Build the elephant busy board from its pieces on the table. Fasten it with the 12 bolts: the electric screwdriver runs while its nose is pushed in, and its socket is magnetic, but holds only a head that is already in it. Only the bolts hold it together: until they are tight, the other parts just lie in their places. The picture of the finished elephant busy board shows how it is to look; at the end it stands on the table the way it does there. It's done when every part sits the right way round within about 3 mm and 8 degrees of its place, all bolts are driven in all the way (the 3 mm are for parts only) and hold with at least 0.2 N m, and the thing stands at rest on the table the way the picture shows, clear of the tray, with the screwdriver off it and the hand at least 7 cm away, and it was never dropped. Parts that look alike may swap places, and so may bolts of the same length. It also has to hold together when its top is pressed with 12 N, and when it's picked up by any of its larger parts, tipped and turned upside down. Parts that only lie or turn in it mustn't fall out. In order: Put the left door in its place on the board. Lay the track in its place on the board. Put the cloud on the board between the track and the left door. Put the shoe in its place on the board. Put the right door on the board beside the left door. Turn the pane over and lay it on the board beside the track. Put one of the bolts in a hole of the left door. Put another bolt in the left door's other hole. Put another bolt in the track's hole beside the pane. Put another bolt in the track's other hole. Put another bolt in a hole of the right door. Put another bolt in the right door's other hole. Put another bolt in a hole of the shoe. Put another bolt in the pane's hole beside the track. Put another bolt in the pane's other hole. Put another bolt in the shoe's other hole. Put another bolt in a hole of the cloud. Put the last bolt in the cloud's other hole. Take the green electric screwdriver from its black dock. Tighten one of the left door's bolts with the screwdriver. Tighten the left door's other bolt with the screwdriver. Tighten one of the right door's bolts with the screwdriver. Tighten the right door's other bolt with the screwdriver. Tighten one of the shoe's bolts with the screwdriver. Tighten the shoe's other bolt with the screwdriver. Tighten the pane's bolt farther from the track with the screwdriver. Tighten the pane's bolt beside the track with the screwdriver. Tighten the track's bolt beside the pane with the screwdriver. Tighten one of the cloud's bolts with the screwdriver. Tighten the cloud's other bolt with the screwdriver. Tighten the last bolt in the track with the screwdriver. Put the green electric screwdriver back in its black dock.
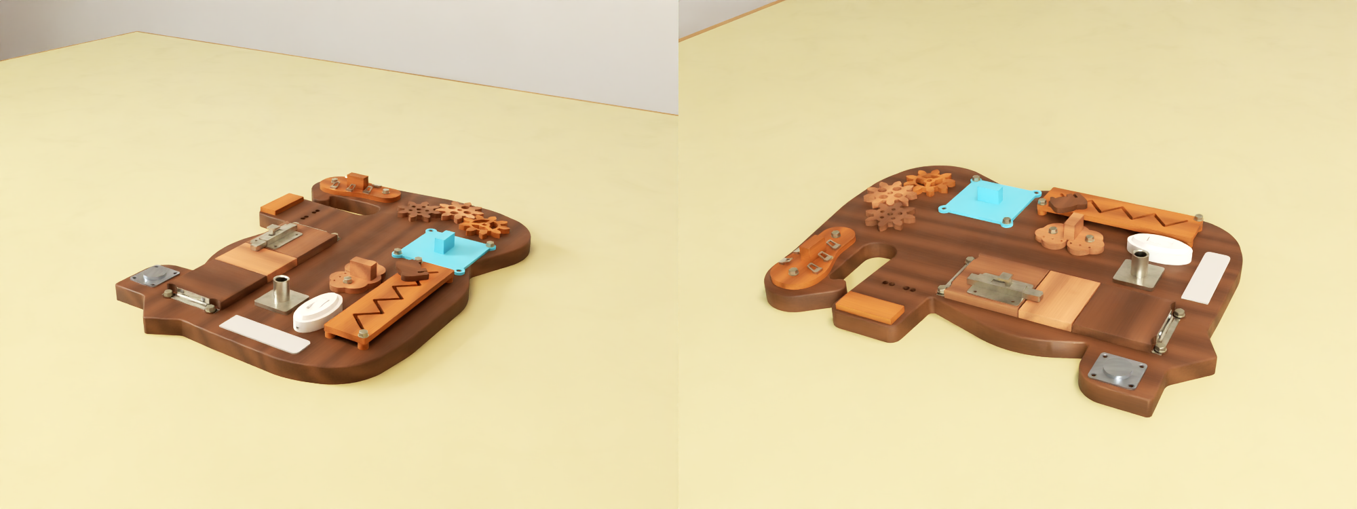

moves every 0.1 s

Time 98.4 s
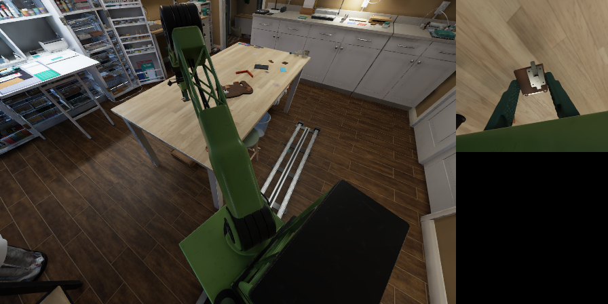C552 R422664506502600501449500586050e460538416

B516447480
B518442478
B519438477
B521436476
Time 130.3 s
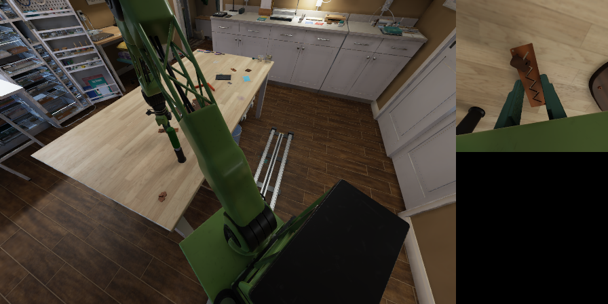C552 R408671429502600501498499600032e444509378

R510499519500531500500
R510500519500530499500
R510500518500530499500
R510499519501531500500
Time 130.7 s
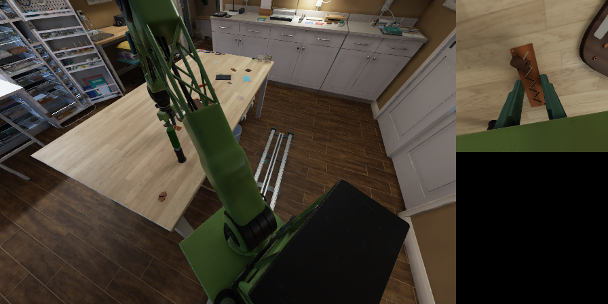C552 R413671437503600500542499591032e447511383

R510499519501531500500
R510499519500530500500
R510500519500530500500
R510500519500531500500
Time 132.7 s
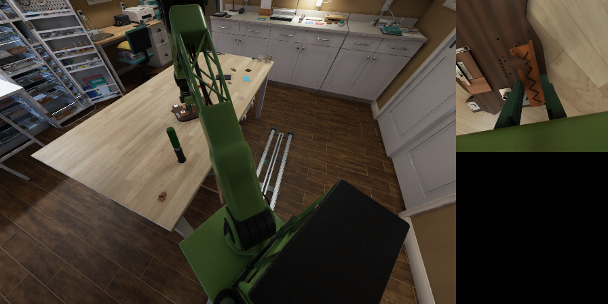C552 R433673472497600496551498414032e464523405

R500514500
R500507500
hold
hold
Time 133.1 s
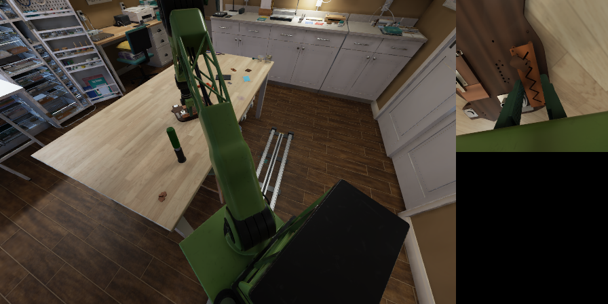C552 R433677472497600496550498413032e463525406

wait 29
R500501500
R501503500501501500500
R501505501
R501504501
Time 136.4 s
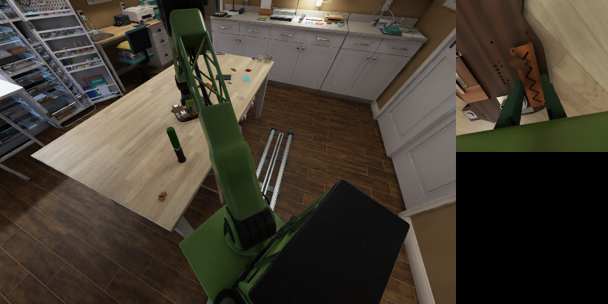C552 R433678472497600497549499413032e463526407

R500503500
hold
hold
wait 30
R500500501
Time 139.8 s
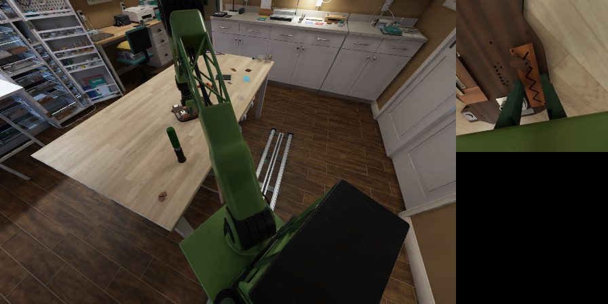C552 R433679472497600497549499413032e463526407

R501500501500499500500
hold
hold
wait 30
R500500500500500500515
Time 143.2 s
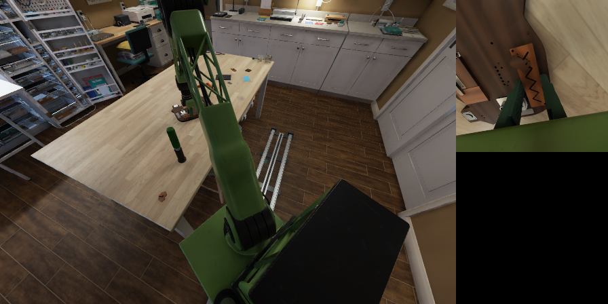C552 R434679472497600497550499413032e463526407

R500500500500500500506
hold
R500499500
hold
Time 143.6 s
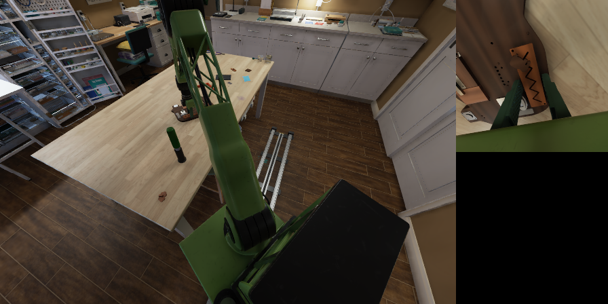C552 R434679472497600497550499413038e463526407

hold
hold
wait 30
R500494500
R500482500
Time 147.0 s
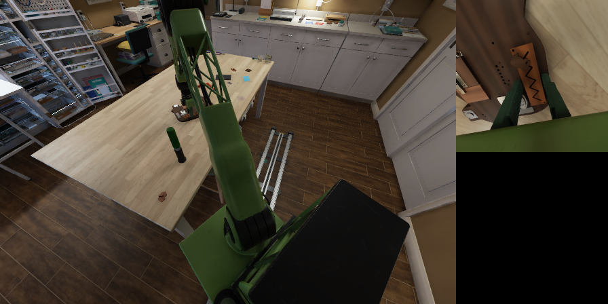C552 R434677472497600497550499413038e464525407

R500467499
R500458499
R500452500
R500451501
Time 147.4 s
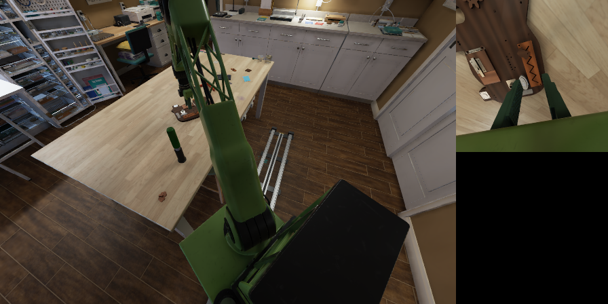C552 R434658472497600497550499413038e467516399

R500450501
R500451500
R500451500
R500451500
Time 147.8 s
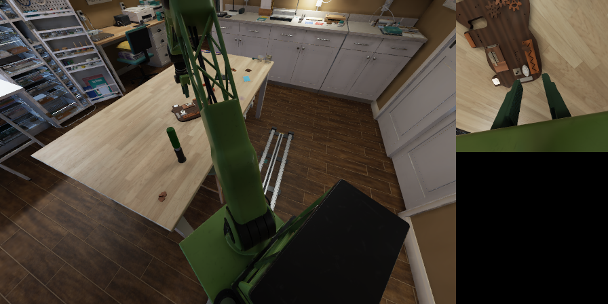C552 R434637472497600497550499413038e471507390

R500453500
R500456500
R500464500
R500474500
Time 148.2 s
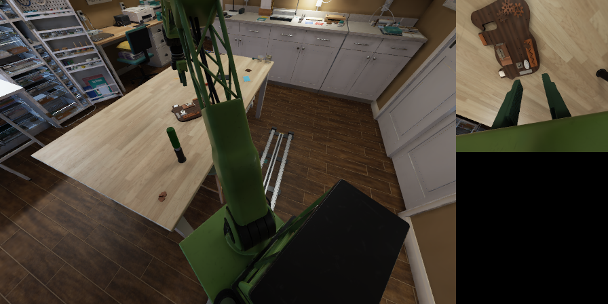C552 R434620472497600497550499413038e474500383

R500485501
R500493501
hold
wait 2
B499501500
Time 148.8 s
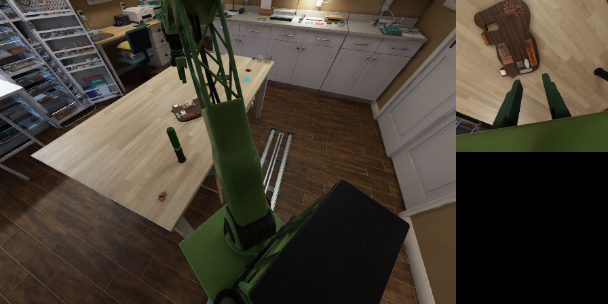C552 R434617472497600497550499413038e474499381

B497505499
B495511497
B491519496
B488525494
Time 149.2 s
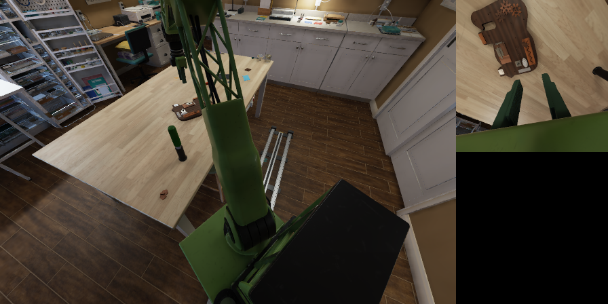C552 R434617472497600497550499413038e474499381

B484532493
B481537491
B478543490
B476548489
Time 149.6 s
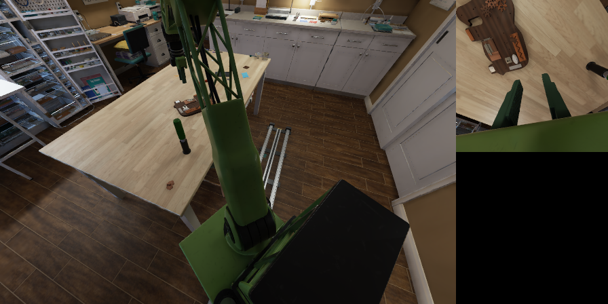C552 R434617472497600497550499413038e474499381

B473552488
B470555487
B468558486
B467560485
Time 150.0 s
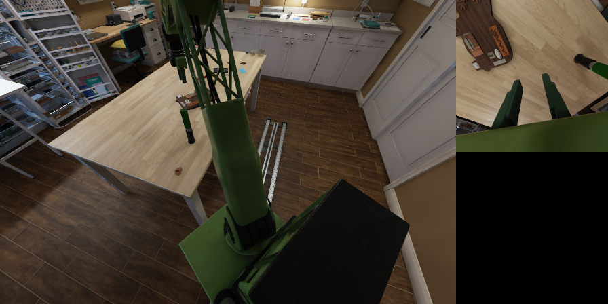C552 R434617472497600497550499413038e474499381

B465562485
B463563485
B462563485
B462561485
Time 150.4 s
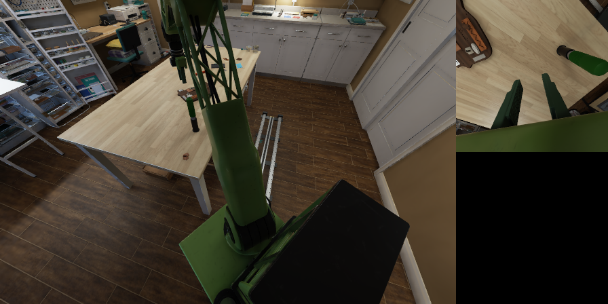C552 R434617472497600497550499413038e474499381

B462559485
B462558486
B463555486
B465552487
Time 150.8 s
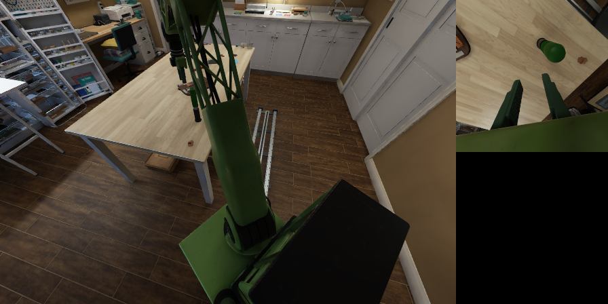C552 R434617472497600497550499413038e474499381

B467548488
B469543489
B472538490
B476533491
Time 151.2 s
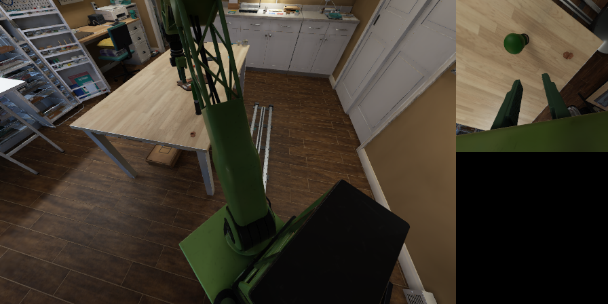C552 R434617472497600497550499413038e474499381

B479528493
B483522494
B488516496
B493510498
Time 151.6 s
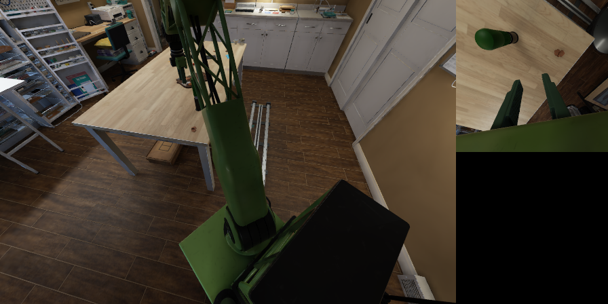C552 R434617472497600497550499413038e474499381

hold
hold
hold
hold
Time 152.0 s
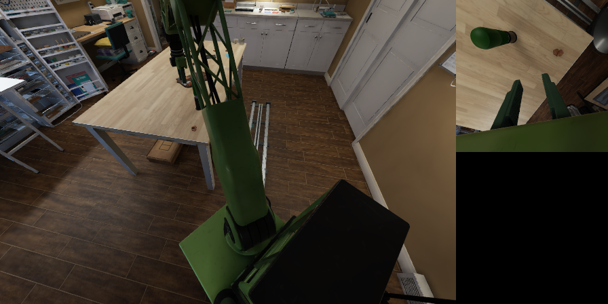C552 R434617472497600497550499413038e474499381

hold
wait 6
R501504498500501500500
R502515492500503500500
R503526486500506500500
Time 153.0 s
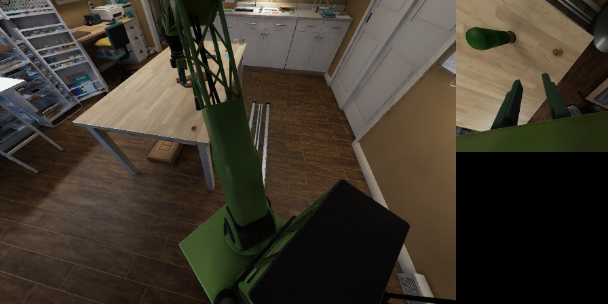C552 R434620471497600497548499412038e474499381

R505536481500509499500
R506541478501510499495
R506544476501510500500
R506545476500511500500
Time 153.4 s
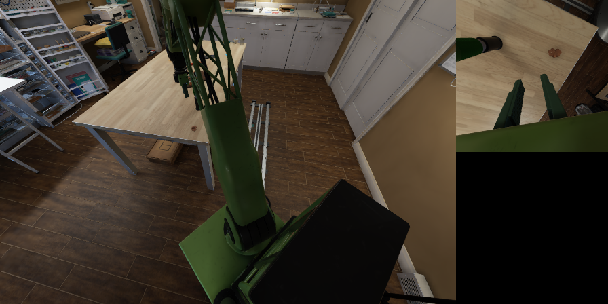C552 R436637462497600498535499406032e473500382

R507546476500511499500
R507546476500511499500
R508544475500511499500
R508544476500510499500
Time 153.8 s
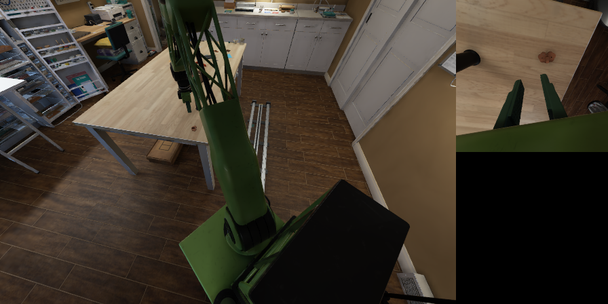C552 R439656451498600499519499402033e470504386

R507541477501509499500
R506537479500509500500
R504528484500507500500
R503518490500504500500
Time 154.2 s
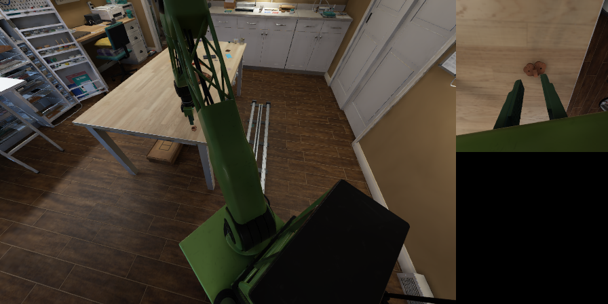C552 R441672443499600499507499400033e466509391

R501508495500502500500
hold
hold
hold
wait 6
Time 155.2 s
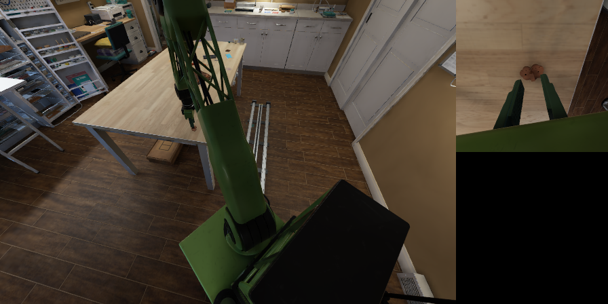C552 R441674442499600499505499400033e466510391

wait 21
R500504500500500500485
R499514500
R498520500500501499500
R499519500
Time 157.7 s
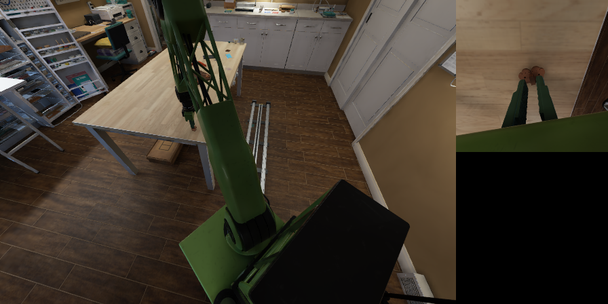C552 R441679442499600499504499400018e464513394

R500512500
R500505500
hold
R500500500500500500489
